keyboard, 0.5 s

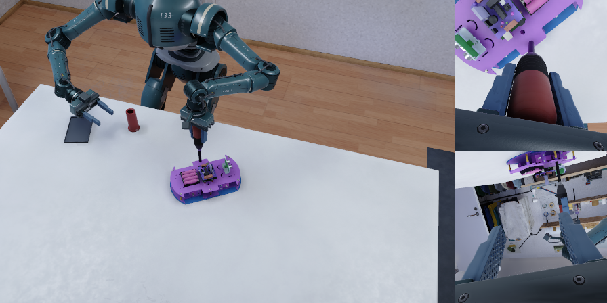R -464 1240 1294, 81 21 -54, 56 0 83, 60. L -100 1210 1161, 1 100 -1, -83 1 56, 35. Base. Camera 1378, 0 74 67, 100 0 0

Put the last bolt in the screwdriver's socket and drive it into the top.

L> x35
